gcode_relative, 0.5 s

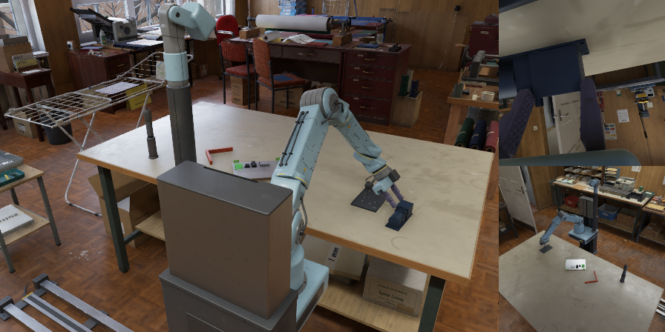R 597 -195 813, -9 -70 -71, 99 -13 0, 49. Base. Camera -696 -410 1543, 75 49 -44, 54 -84 -2

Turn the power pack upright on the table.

G91 G1 X-0.3 Y-0.6 Z-3.5 A0.0 B0.0 C0.0 S64.4
